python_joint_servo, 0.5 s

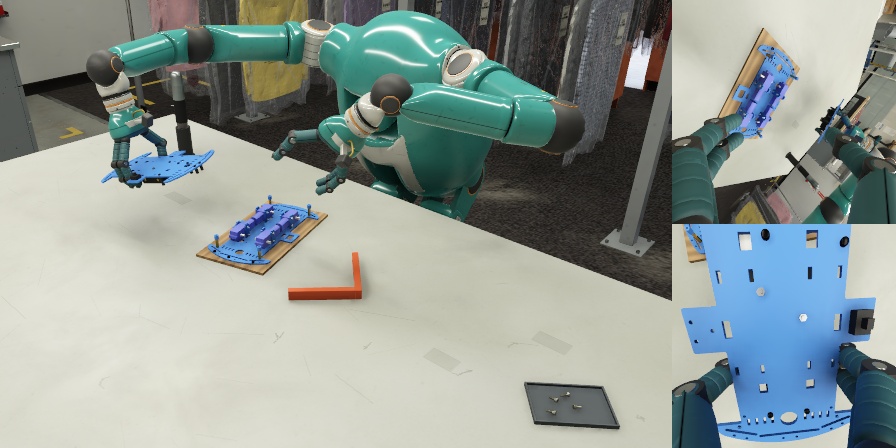R joints 116 54 -77 52 112 -91 13, 652 -209 106, -10 27 -96, 98 20 -5, 73, tips 0 -48 145, 12 43 145, -12 43 145. L joints 80 84 -35 115 -73 56 7, 531 148 180, 29 -66 -69, 62 -42 67, 91, tips 0 55 145, 12 -53 147, -12 -53 147. Torso joints 351. Base. Camera 1278 932 651, -64 -60 -48, -68 73 0
right.servo_j([2.019, 0.948, -1.346, 0.902, 1.951, -1.590, 0.223])
right.gripper.move(0.073)
right.move_thumb(0.000, -0.048, 0.145)
right.move_index(0.012, 0.043, 0.145)
right.move_middle(-0.012, 0.043, 0.145)
left.servo_j([1.395, 1.463, -0.615, 2.015, -1.282, 0.976, 0.119])
left.gripper.move(0.091)
left.move_thumb(0.000, 0.055, 0.145)
left.move_index(0.012, -0.053, 0.147)
left.move_middle(-0.012, -0.053, 0.147)
torso.move(0.351)
base.move(0.000, 0.000, 0.000)

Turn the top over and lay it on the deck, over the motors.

right.servo_j([2.009, 0.945, -1.296, 0.940, 2.163, -1.604, 0.708])
right.gripper.move(0.058)
right.move_thumb(0.000, -0.020, 0.142)
right.move_index(0.012, 0.020, 0.143)
right.move_middle(-0.012, 0.019, 0.142)
left.servo_j([0.903, 1.575, -0.307, 2.082, -0.862, 0.571, -0.119])
left.move_middle(-0.012, -0.054, 0.147)
torso.move(0.354)
